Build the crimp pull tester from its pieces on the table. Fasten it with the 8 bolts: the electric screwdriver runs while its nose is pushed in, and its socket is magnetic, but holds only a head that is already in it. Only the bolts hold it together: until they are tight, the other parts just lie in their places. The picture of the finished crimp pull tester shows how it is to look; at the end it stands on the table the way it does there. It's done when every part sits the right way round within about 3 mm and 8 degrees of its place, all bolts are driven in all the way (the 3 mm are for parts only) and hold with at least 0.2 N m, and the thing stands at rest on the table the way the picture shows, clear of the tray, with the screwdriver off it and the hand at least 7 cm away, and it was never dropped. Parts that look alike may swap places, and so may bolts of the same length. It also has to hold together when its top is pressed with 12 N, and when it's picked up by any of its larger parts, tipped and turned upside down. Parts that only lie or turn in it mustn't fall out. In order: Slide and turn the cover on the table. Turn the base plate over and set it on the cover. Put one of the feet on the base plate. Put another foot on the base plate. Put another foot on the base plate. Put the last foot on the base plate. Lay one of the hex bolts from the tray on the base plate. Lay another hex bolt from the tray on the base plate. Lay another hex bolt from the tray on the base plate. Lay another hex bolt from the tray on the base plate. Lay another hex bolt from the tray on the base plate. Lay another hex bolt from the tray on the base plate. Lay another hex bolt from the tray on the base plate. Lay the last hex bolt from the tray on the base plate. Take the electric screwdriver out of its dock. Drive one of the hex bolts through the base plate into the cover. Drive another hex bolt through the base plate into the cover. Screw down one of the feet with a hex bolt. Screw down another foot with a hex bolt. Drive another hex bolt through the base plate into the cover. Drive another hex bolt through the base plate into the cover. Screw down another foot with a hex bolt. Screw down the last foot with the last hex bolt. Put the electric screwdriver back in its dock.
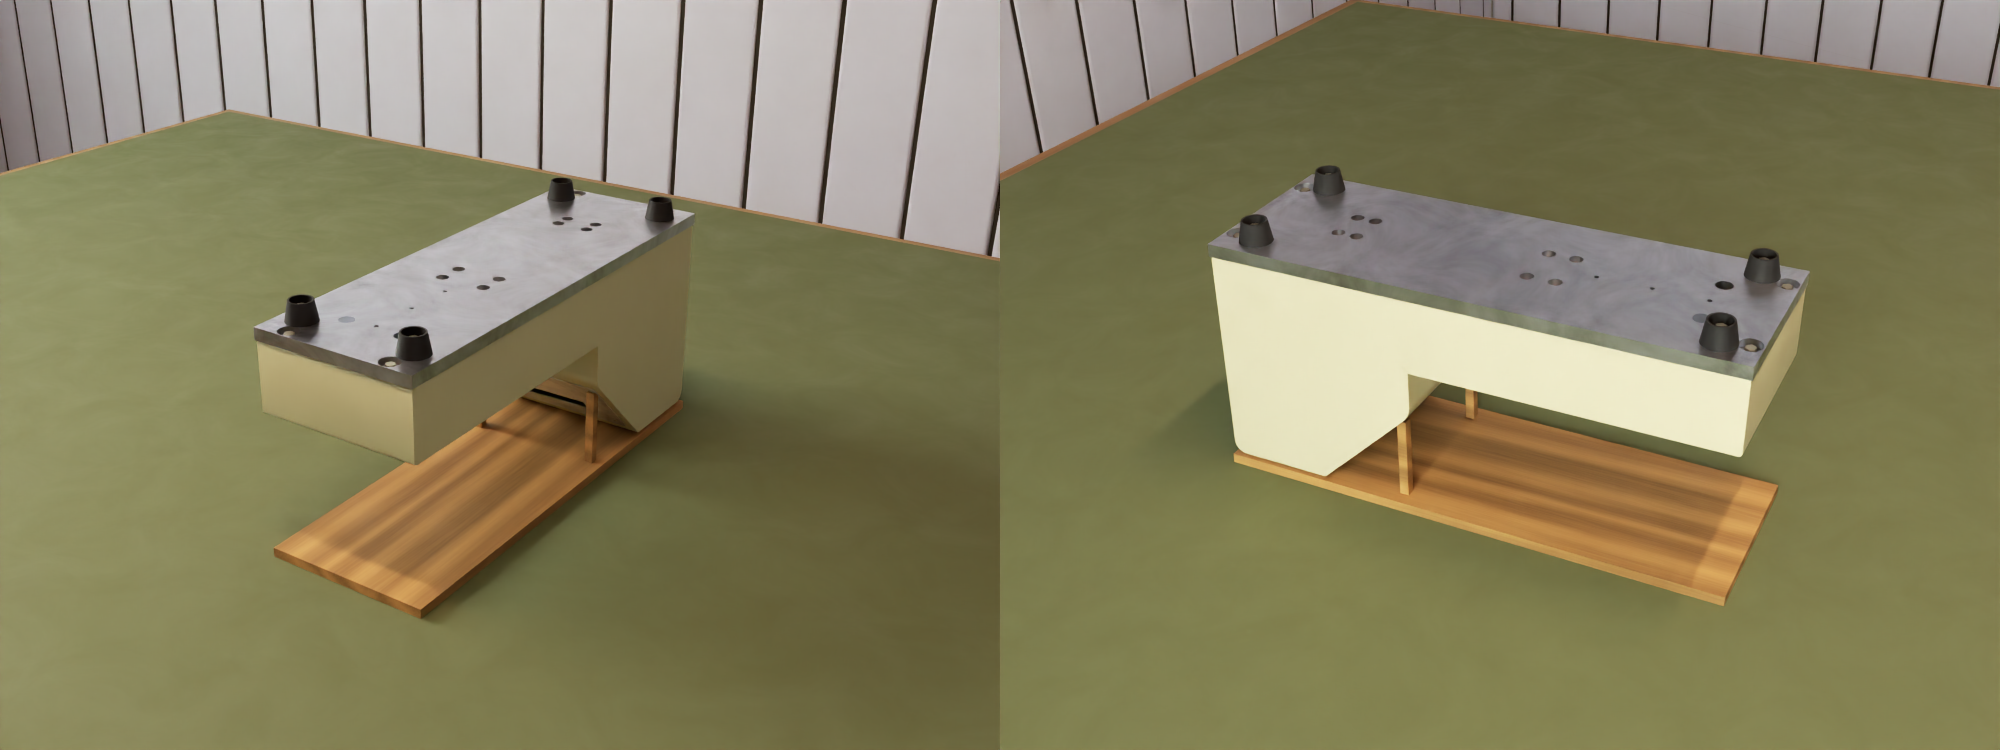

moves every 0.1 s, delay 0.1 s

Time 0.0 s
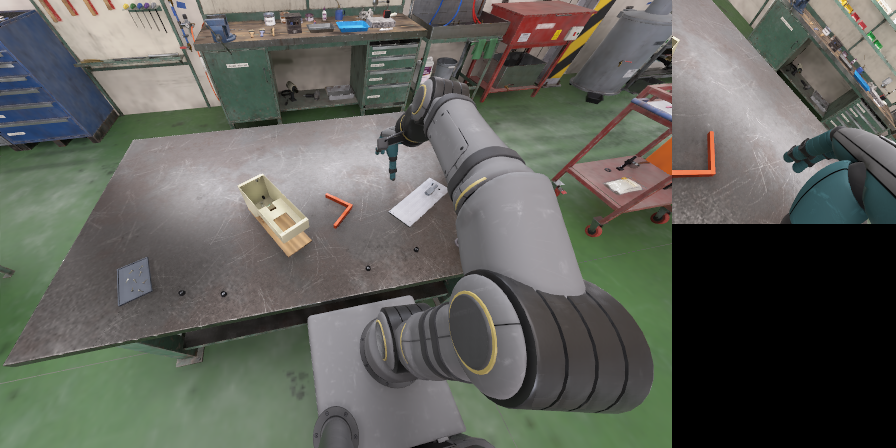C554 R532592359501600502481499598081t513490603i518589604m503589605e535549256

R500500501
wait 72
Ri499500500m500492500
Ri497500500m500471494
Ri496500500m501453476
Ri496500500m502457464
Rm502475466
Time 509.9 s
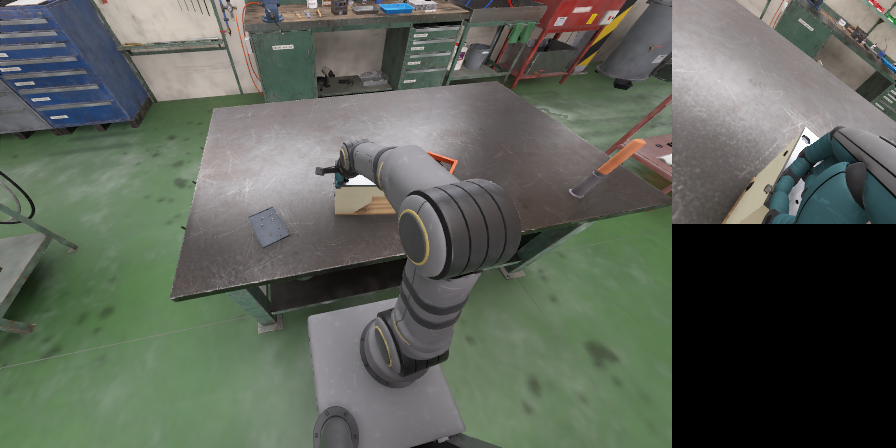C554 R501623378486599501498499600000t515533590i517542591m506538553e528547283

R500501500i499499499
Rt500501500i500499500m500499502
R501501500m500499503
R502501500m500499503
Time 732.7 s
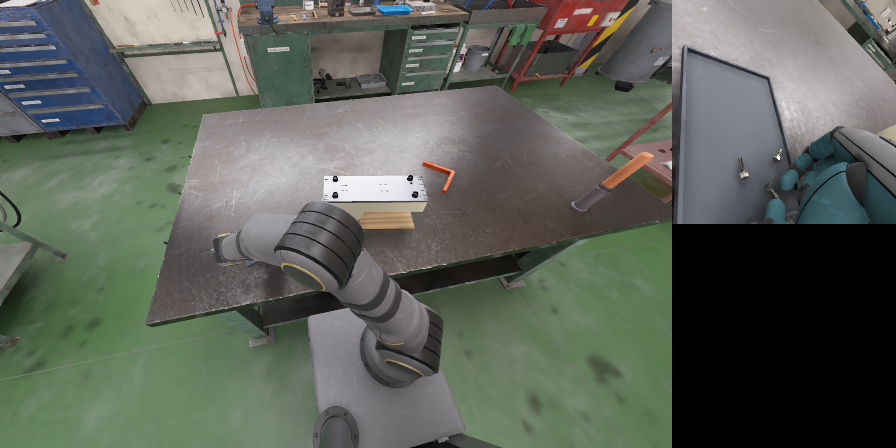C553 R446657337501600496526503597005t515527591i515552592m505536562e497559287

hold
R501499500
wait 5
Rt500501500i500499499
Ri500498499
Rt501504499i501496498m500500499
Rt501505498i501495498m500500497
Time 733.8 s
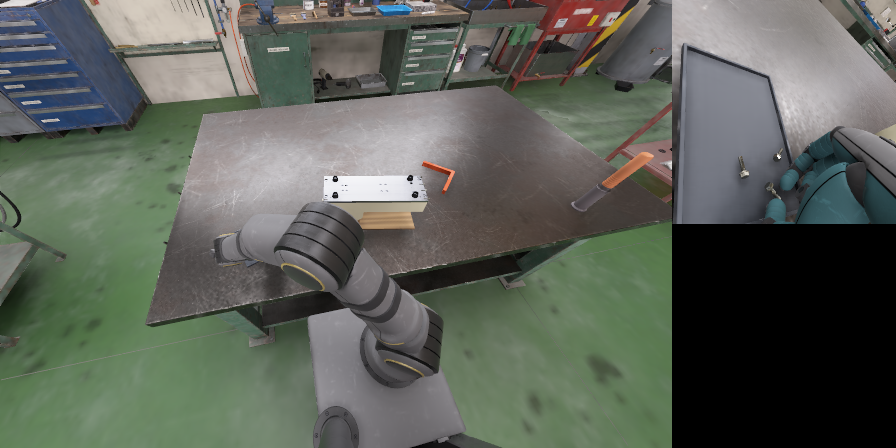C553 R446657337501600496526503597004t515527590i515551591m505536562e497559287

Rt500506498i501495498
Ri500496498m500500497
Rt500503499i500497499m500500497
Rt500503499i500497499
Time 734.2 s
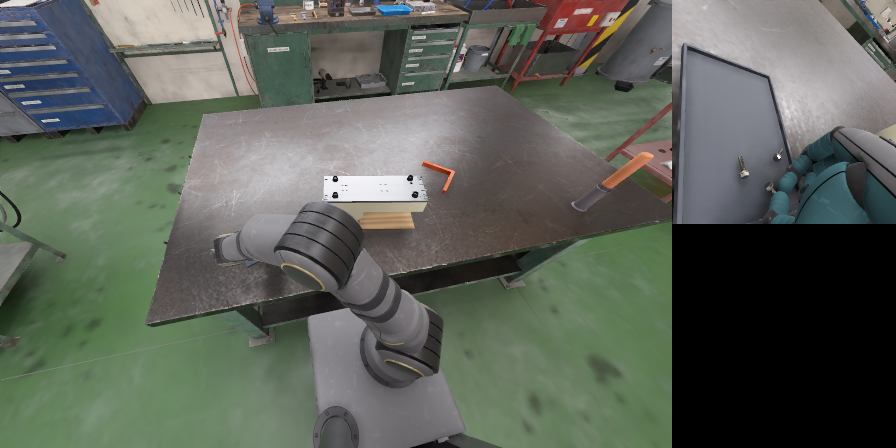C553 R446657337501600496526503597000t515533589i516546589m505536559e497559287

Rt499497502i499503503m500500502
hold
hold
Rt500498501m500500502
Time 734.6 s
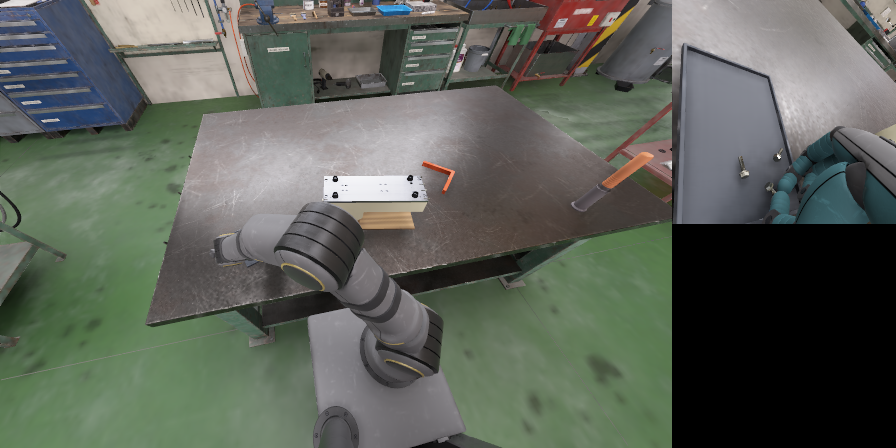C553 R446657337501600496526503597000t514532590i515548592m505536560e497559287

Rm500500502
R501500501
R501500502
R501501504m500501501
R502501505
R502501505
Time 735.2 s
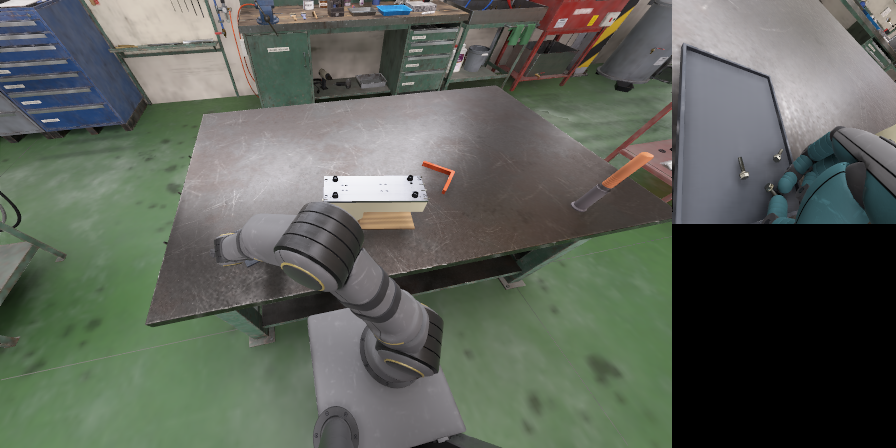C553 R446657338501600496526503597000t514530591i515548592m505536562e497559287

hold
R501501502
hold
hold
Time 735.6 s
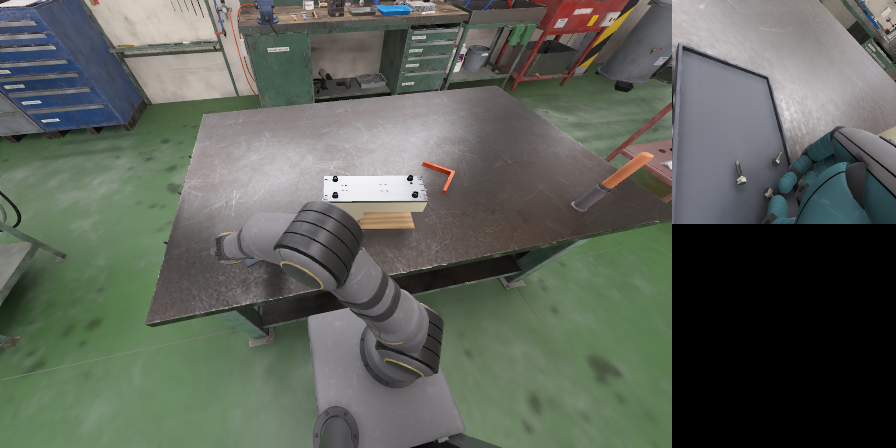C553 R447657339500600496526503597000t514530591i515548592m505537562e496559288

hold
R501501500
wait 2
Ri500501500
hold
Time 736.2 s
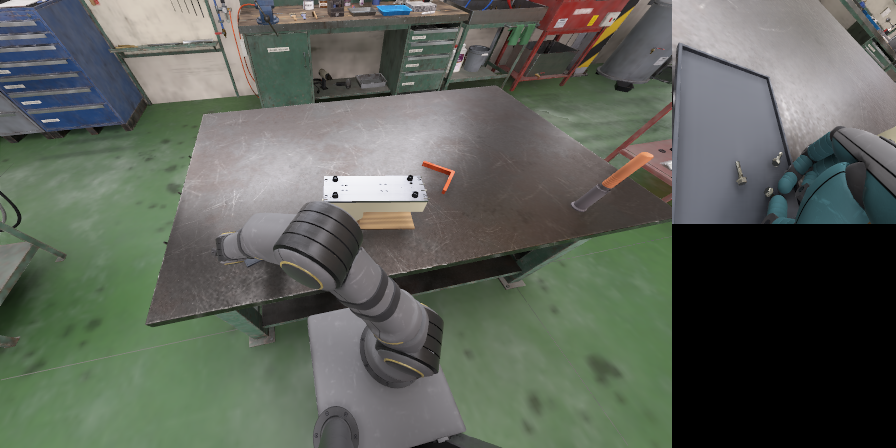C553 R447658339500600497526503597000t514530591i515548592m505537562e496560288

Rt500505500i500495500
Ri500496500
Ri500496500
Rt500499500i500501500
Rt501501498i501498499m500500499
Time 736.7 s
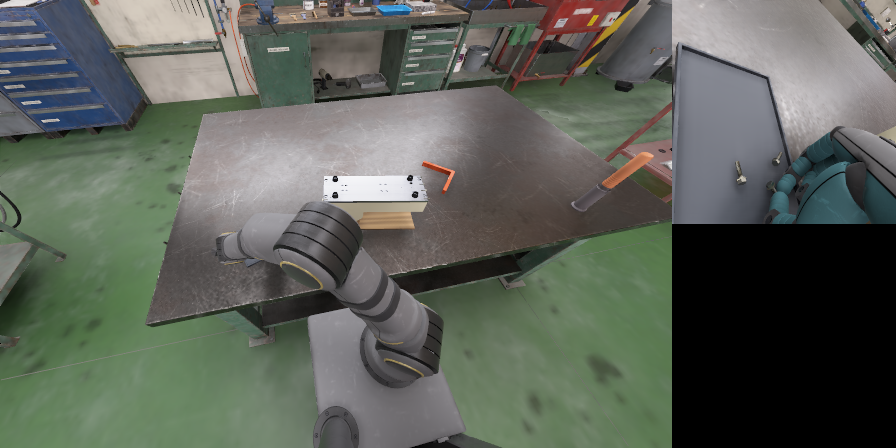C553 R447658339500600497526503597000t514534591i516545591m505537562e496560288

Rt501503497i501496498m500500497
hold
Rt500504498m500500497
Rt500505498m500500497
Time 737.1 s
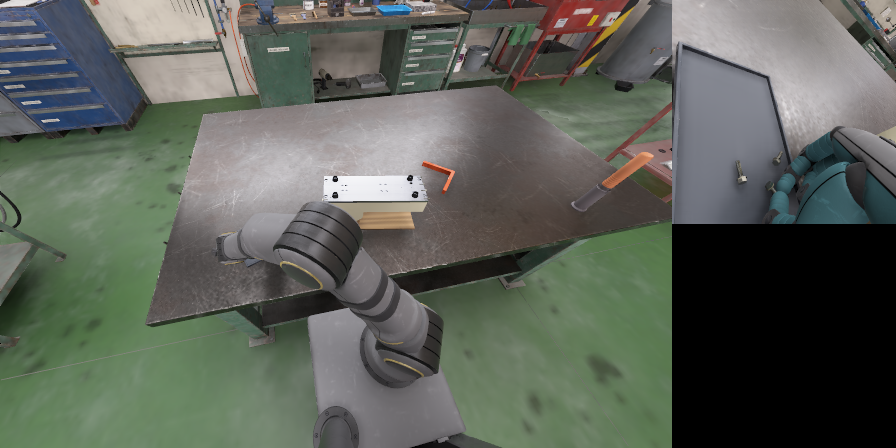C553 R447658339500600496526503597000t515533590i516545591m505537560e496560288

Ri501496498
Rt501506497i501495497m500500497
hold
R501499501m500500498e499500496
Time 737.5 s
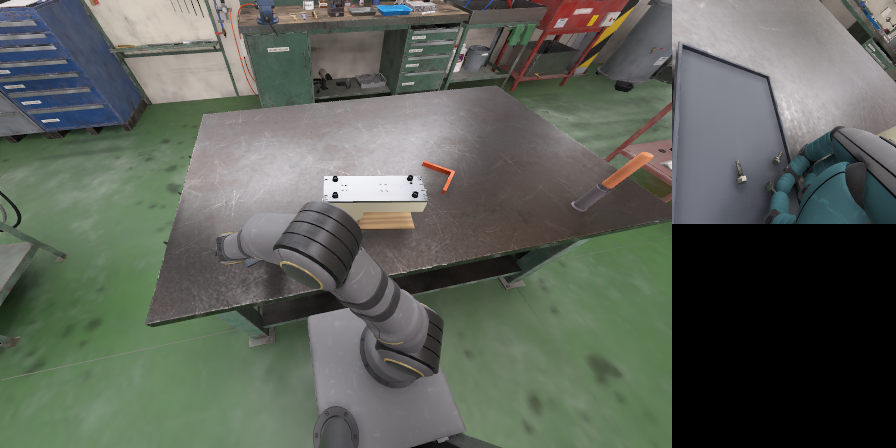C553 R447658339500600496526503597000t515534590i517545591m505537557e496560288

R501493501m500500498
R501486501m500500498
R501486500
R501490500m500501498
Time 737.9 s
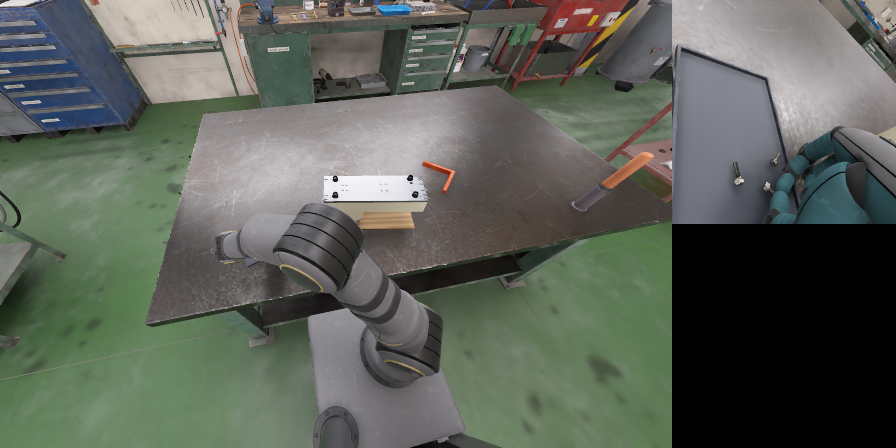C553 R447656339501600496526503597000t515534590i517545591m505537554e497559287

hold
hold
hold
hold
hold
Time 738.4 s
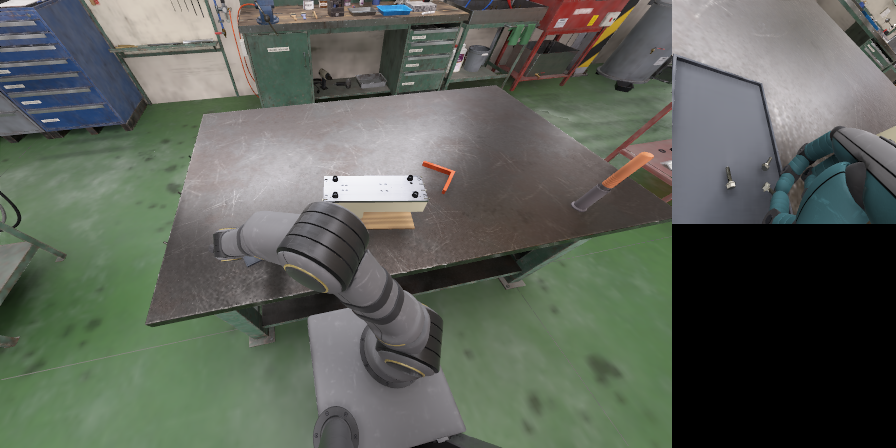C553 R447654339500600496526503597000t515534590i517545591m505538552e498558286

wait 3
R503496503500499500500
R507489507
R514480515500497501500
R522474524501496503500
R530470533501494503500
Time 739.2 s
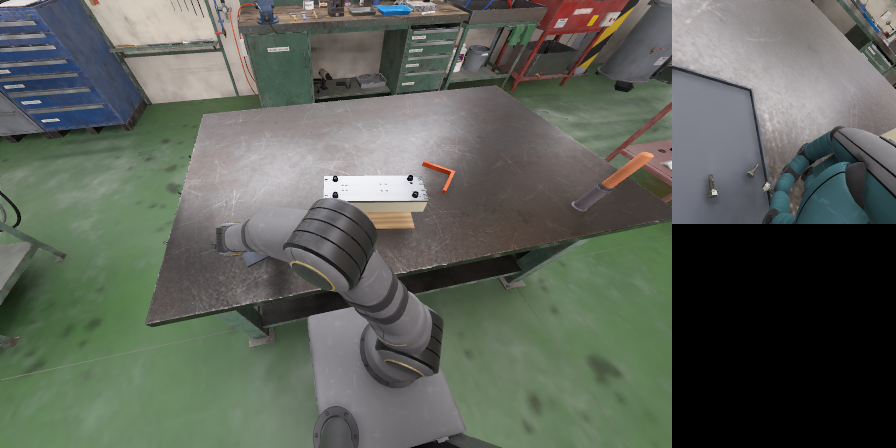C553 R449650341500600496524503597000t515534590i517545591m505538552e500557286

R536469537502494504500
R539467540502493503500
R541467540502493504500
R541467540502493504500
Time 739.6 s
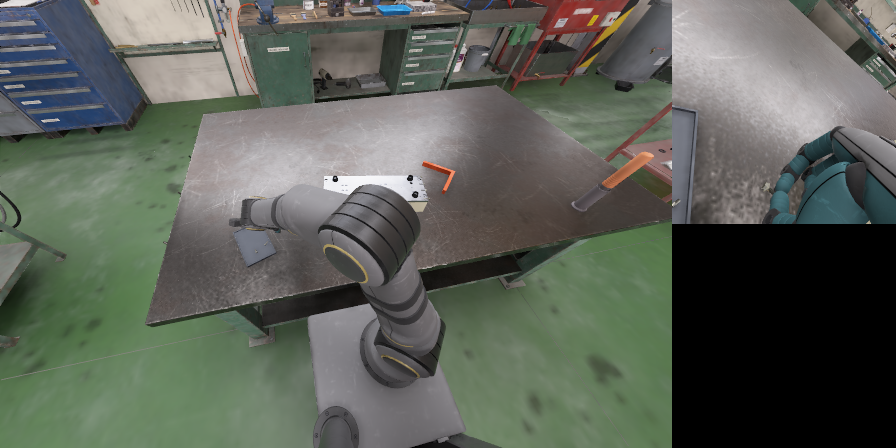C553 R462639355496600498516502599000t515534590i517545591m505538552e513550287

R541468541502494504500
R541469541502494503500
R542470542502494503500
R542471542502493503500
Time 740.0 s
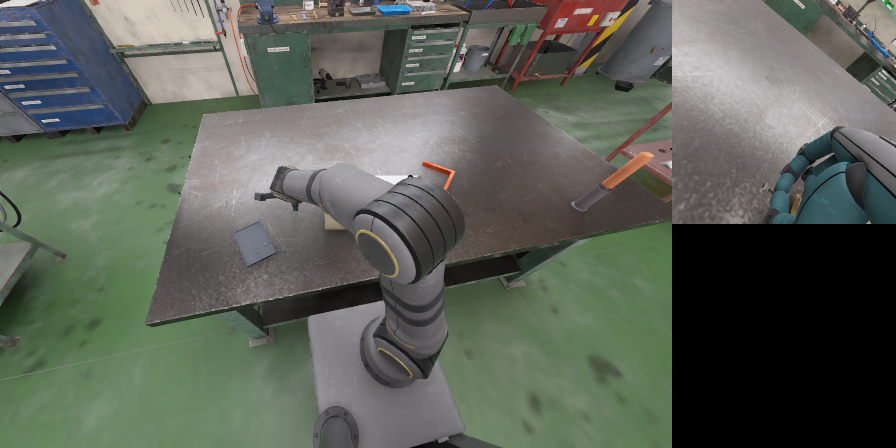C553 R473630367492600499509501600000t515534590i517545591m505538552e519548286

R542470542502493504500t502506497
R541471540502493504500
R539474537502493504500
R533483530502494503500
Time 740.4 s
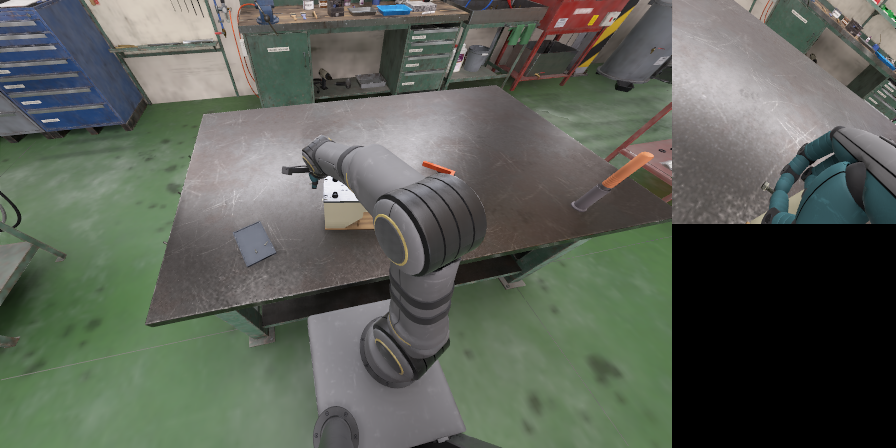C553 R486620380488599500502500600000t515534590i517545591m505538552e524548288

R522497520t501505497
R512507511
hold
R502505501
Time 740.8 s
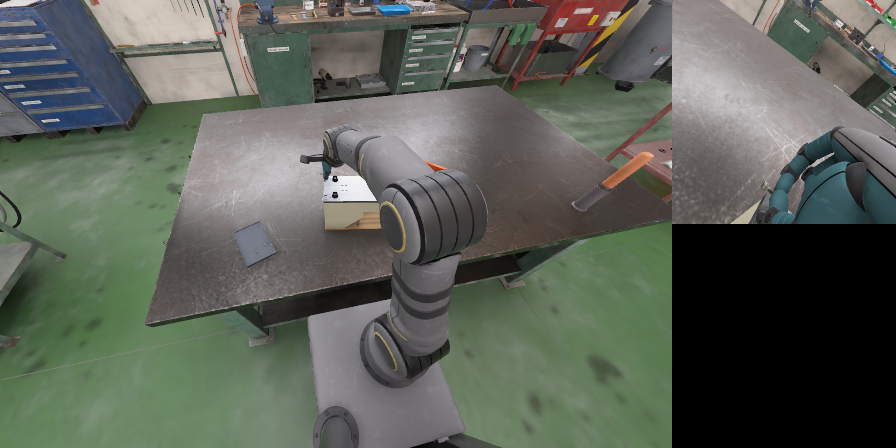C554 R493621385485599501499499600000t516534590i517545591m505538552e525550288

hold
hold
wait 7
R499500501
R498501501
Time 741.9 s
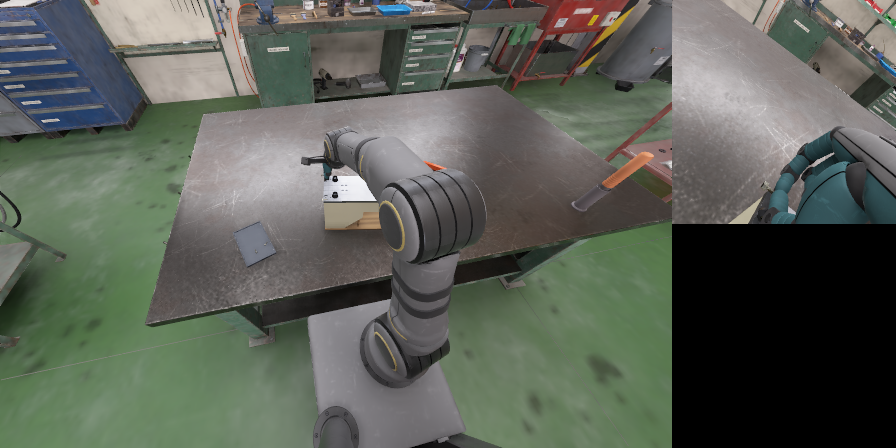C553 R493620387486599501497499600000t516534590i517545591m505538552e526548291

R498502501
hold
R499502500
R500503500
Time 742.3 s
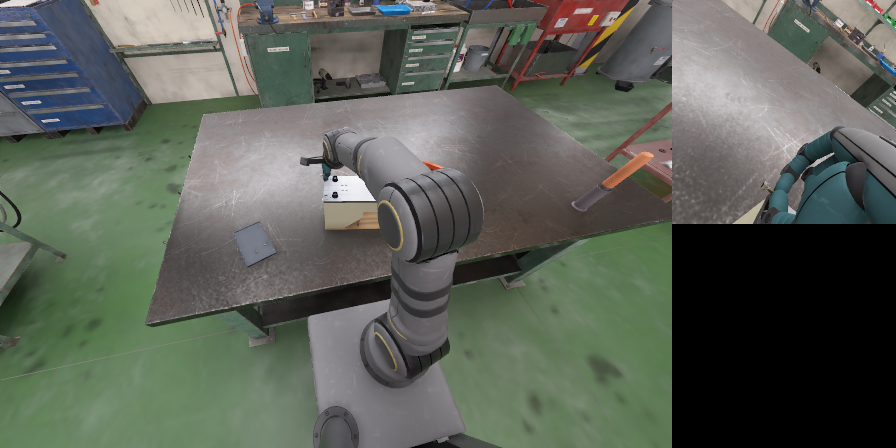C553 R492620387486599501497499600000t516534590i517545591m505538552e526548291

R500503500
R500503500
R500503500
R499503500
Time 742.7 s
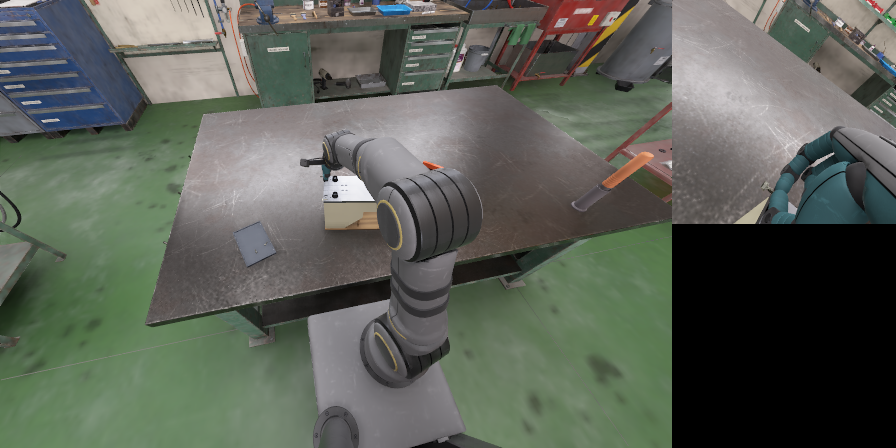C553 R492621387486599501497499600000t516534590i517545591m505538552e526549292

R500503500
R500502500
R501502500
R501503500
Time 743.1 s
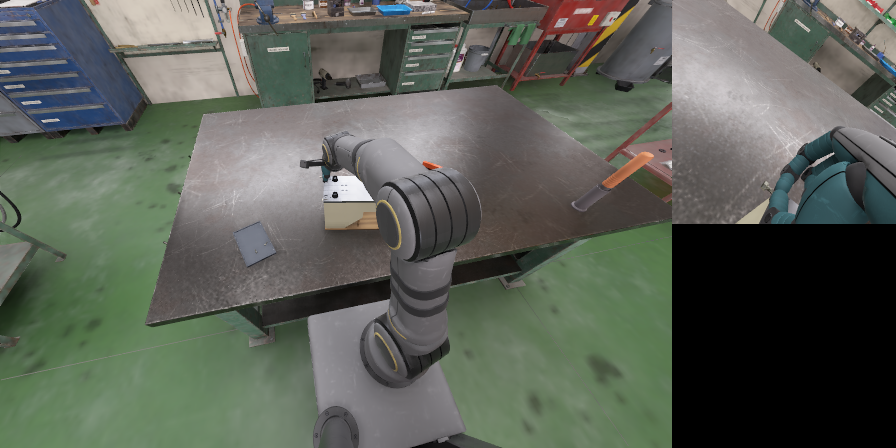C553 R492622387486599501497498600000t516534590i517545591m505538552e525549292

R500500500
hold
Rt500505498
hold
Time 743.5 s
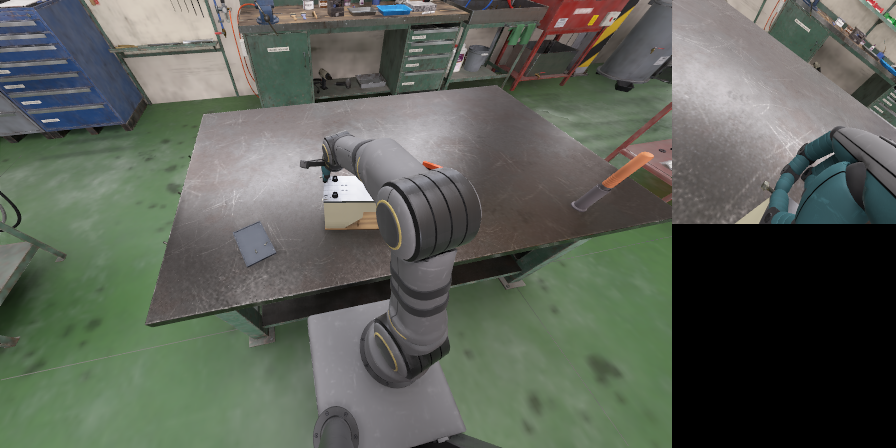C553 R491622387486599501497499600000t516534590i517545591m505538552e525549292

hold
R501500501
hold
R502500501
R503500500
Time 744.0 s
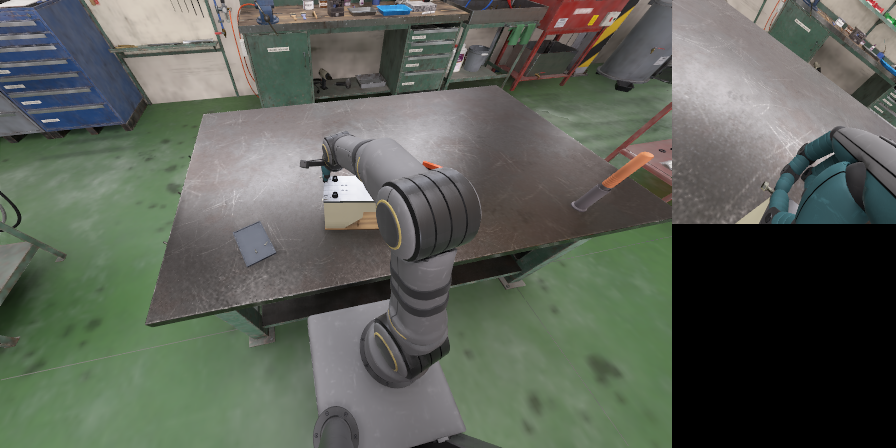C553 R492622387486599501497499600000t516534590i517545591m505538552e525549292

R504501500
R505501500
Ri500494497
hold
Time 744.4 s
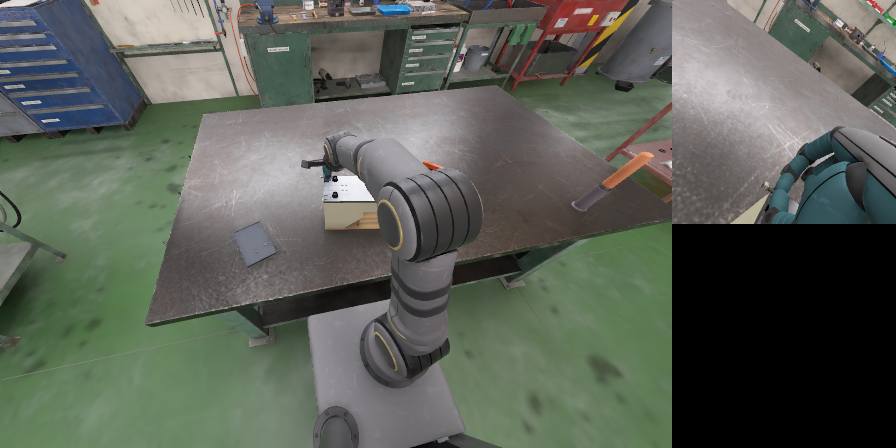C553 R493622387485599501497498600000t516534590i517545591m505538552e526549292

hold
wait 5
Rt500503498i501496497
Rt500502499i501497498
Rm500500501
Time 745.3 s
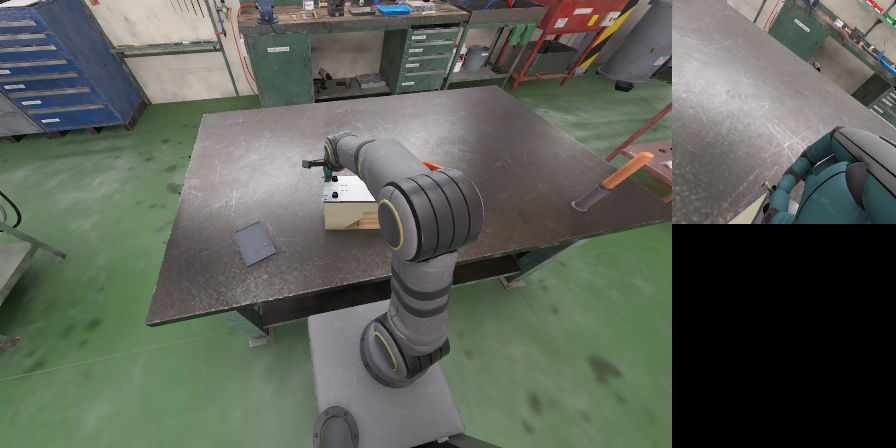C553 R493622387485599501497498600000t515534590i516545591m505538552e526549292

Rt500501500i500498499m500500502
R501501501m500499503
R502501501m500499503
Rt499500500i500499499m500499503
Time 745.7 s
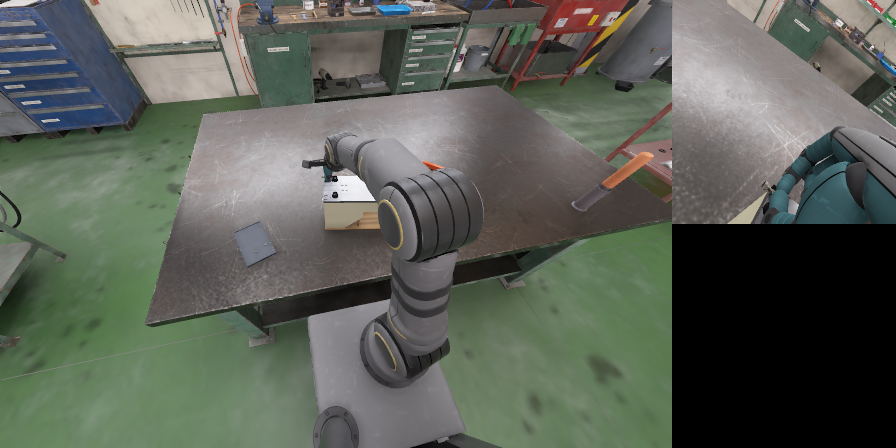C553 R493622387485599501497498600000t516534590i516545591m505537555e526549292

R503501501m500500503
hold
Ri500499500m500500502
hold
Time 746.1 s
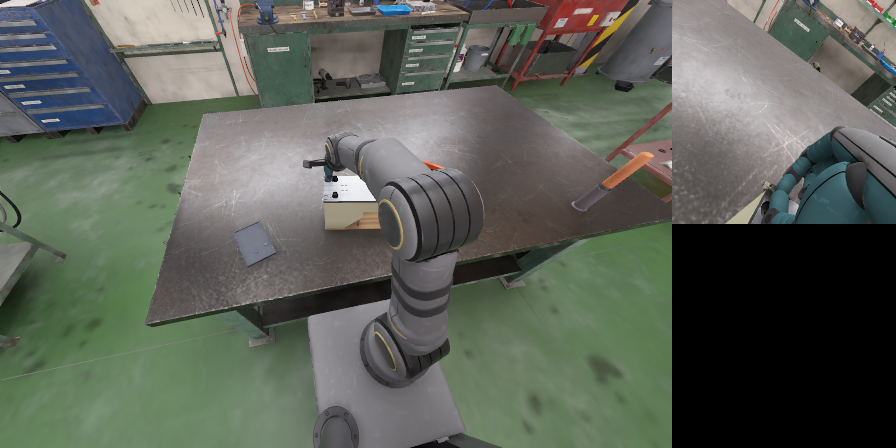C553 R493622387485599501497498600000t515534590i516545591m505537557e526549292

R501501500
Rm500500501
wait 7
Ri500501500
Rt500499500
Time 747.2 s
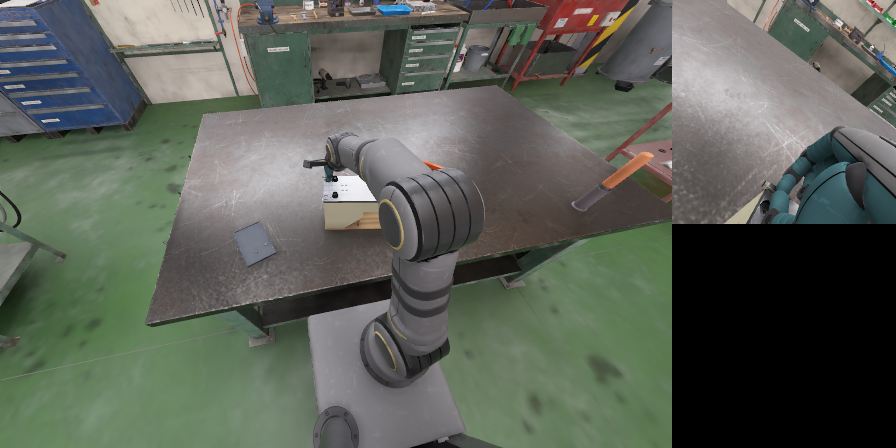C553 R493622387485599501497498600000t515534590i516545591m505536559e526548292

Rt500498500i500502500
hold
hold
R500499500t500498501
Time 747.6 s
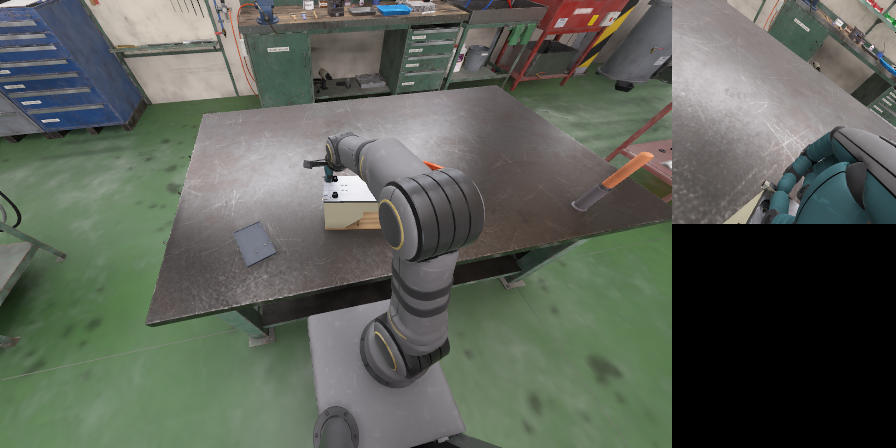C553 R494622387486599501497498600000t515533589i516546590m505536559e526548292

R500496500t500498501i499502501
R500493501t500496501i499504501
R500489501
R501490501m500500502
hold
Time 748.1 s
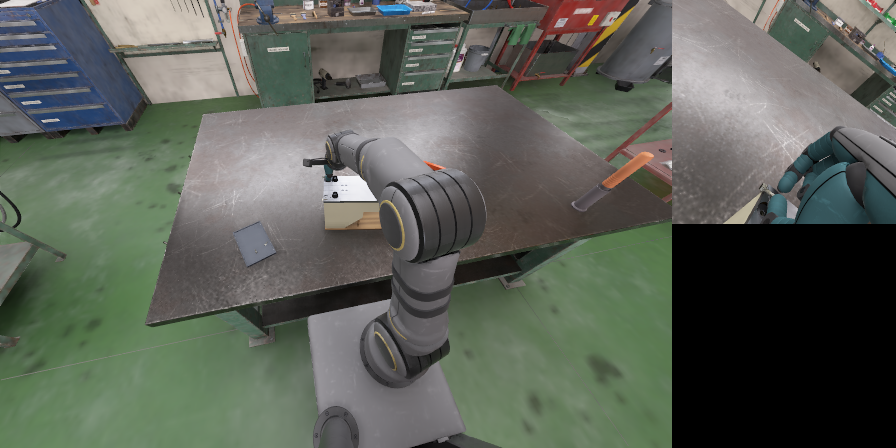C553 R493621387486599501497499600000t515530590i515549591m505536559e526548291

hold
Rm500500502
hold
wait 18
R498499499500497500500
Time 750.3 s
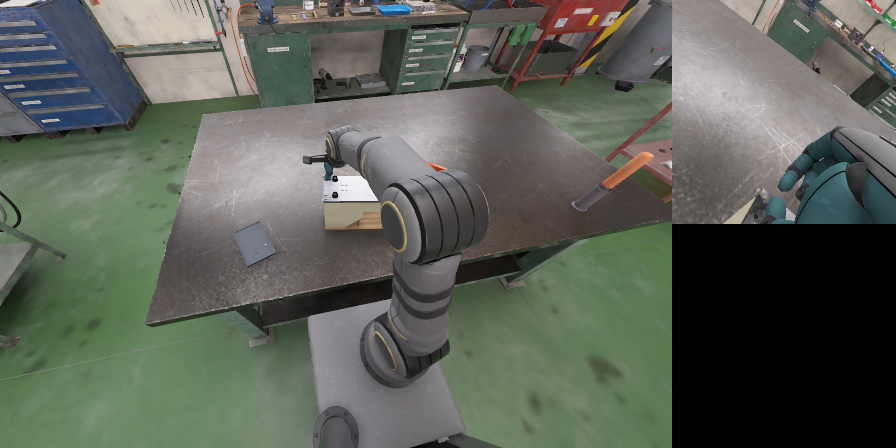C553 R494619387486599501497499600002t515529590i515550592m505536562e526548291

R493498495501492500500
R487497490501486500500
R482497487502481499500
R480497485502478499500
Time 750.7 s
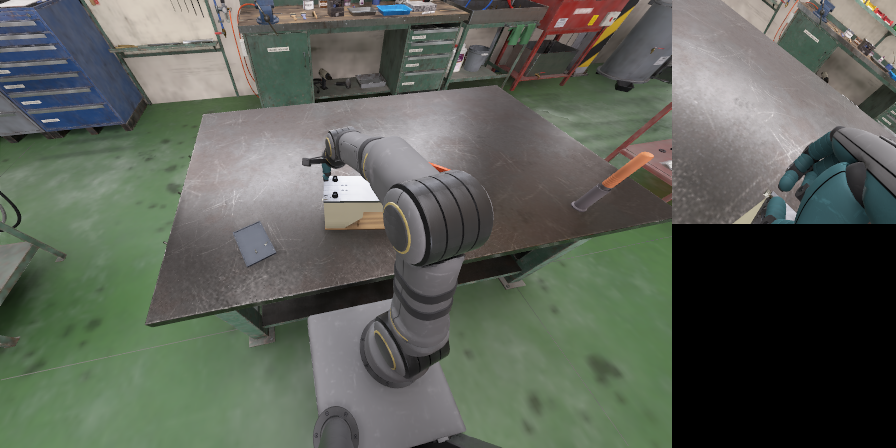C553 R491619385486599501488498599002t515529590i515550592m505536562e527548290

R479496485502477499500
R478496484501476499500i500501500
R478496484501476499500
R477497483501476499500
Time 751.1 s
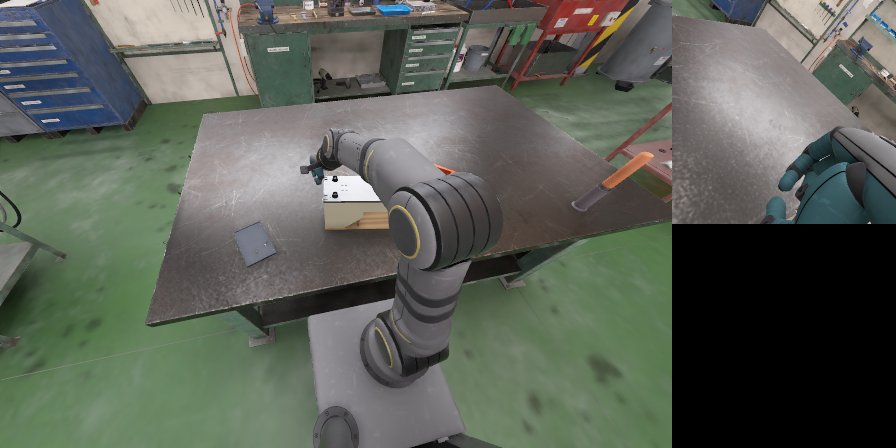C553 R483617379487599499459496591003t515529590i515551592m505536562e528547289

R476498484502476500500
R477499484502476500500t500499500
R477499484502476500500
R478499484501476499500
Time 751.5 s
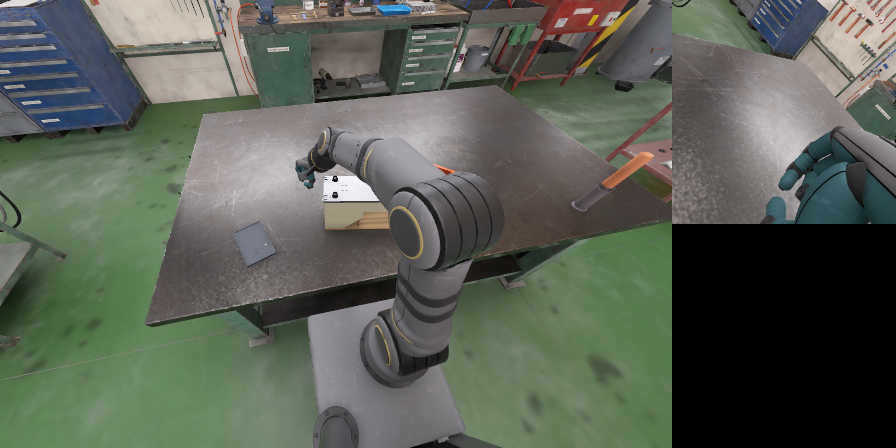C553 R477617374488599498439495579003t515528590i515551592m505536562e529547289

R478498484501477499500
R478498484502477499500
R478498484502477499500
R478499484502476499500
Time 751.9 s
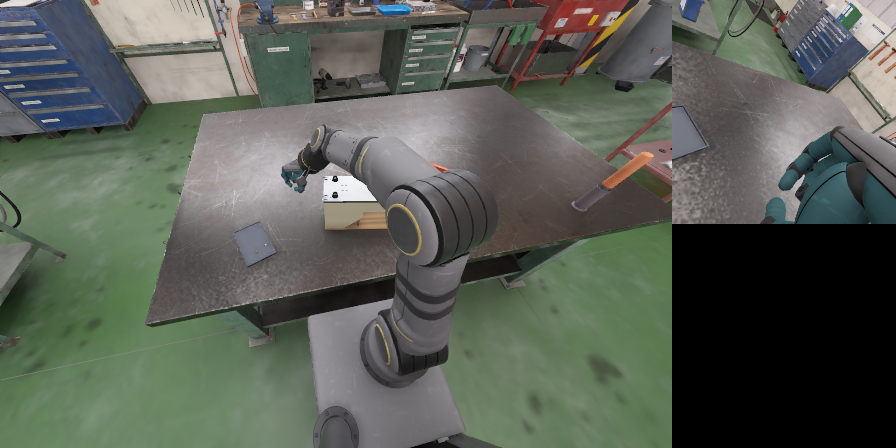C553 R468616368491600497418494557003t515528590i515551592m505536562e528548291

R477499484501476500500
R477500484501476500500
R478500484501476500500
R478501485502476499500
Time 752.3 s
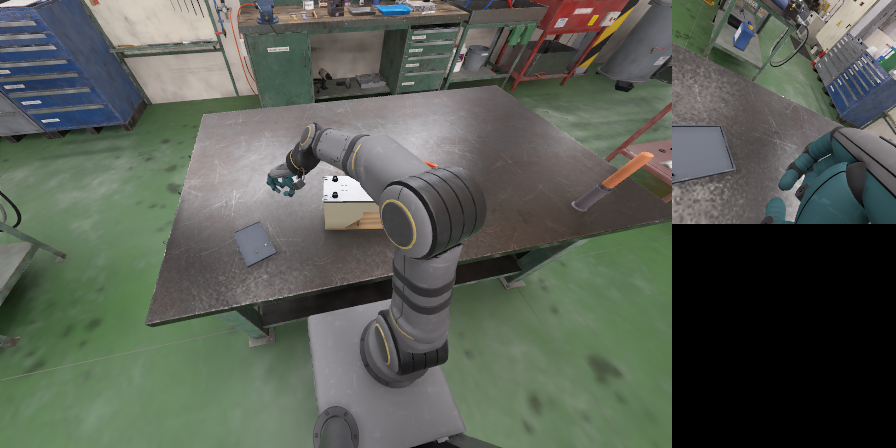C553 R462616364492600496407494536003t515528590i515551592m505536562e527549293

R479503484502477499500
R478506484502477499500
R478510483501477499500
R477514484501476499500
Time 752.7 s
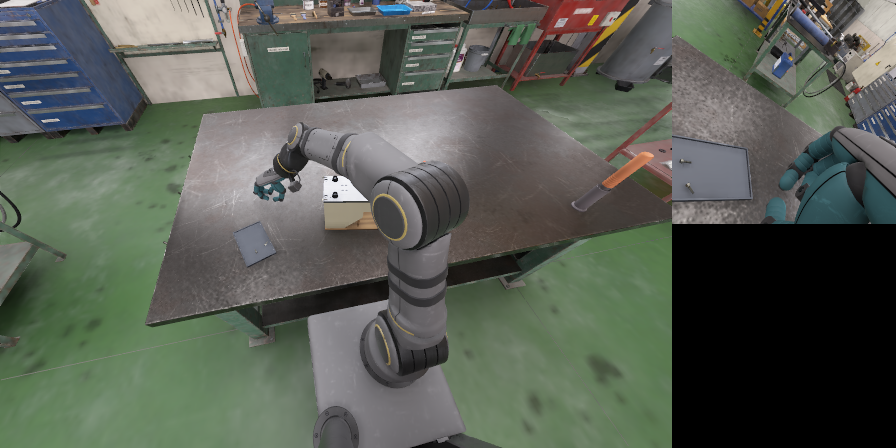C553 R454618358494600497400495507003t515528590i515551592m505536562e524551298

R477519484502476499500
R478525484502476500500t500499500i500501500
R479533483502477500500
R479540483502477500500
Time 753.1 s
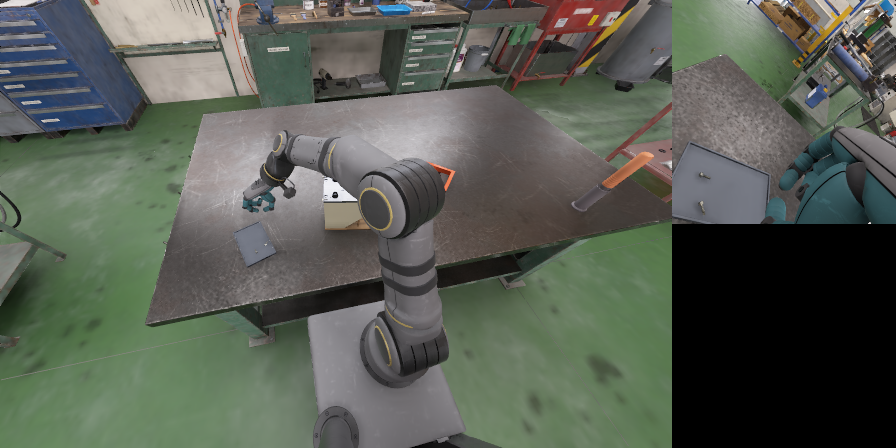C553 R446625352496600498402496480004t515527590i515552592m505536562e521555305

R479548484502477499500
R478551485502477499500
R478553485501477499500
R480548487501479499500
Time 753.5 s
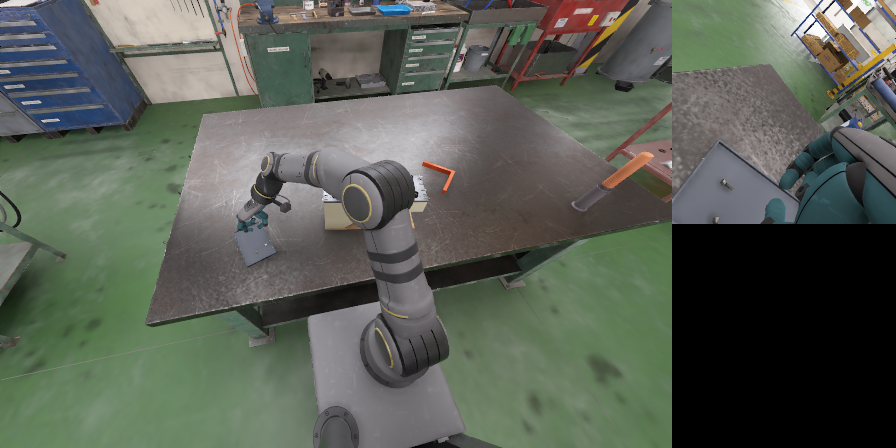C553 R440639348497600499409497458005t515527590i515552592m505536562e516561311

R484540489501483500500
R489527492501488500500
R495515495
hold
